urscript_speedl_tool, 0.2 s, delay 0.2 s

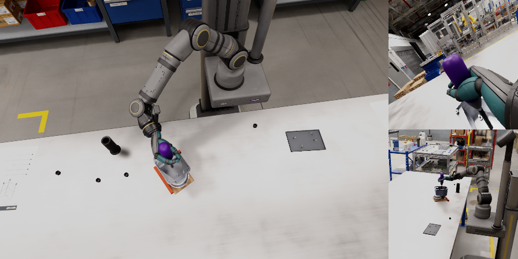R -81 661 240, 90 25 -36, -38 3 -93, 0, tips 13 39 103, 18 52 103, 4 41 103. Base. Camera 870, -4 89 46, 100 4 0

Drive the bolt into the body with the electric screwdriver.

speedl(in_tool([-0.004, 0.001, 0.005, 0.00, 0.00, 0.00]), a=5)
rq_move(254)
set_thumb([0.000, 0.000, 0.000])
set_index([0.000, 0.000, 0.000])
set_middle([0.000, 0.000, 0.000])
set_base([0.000, 0.000, 0.00])
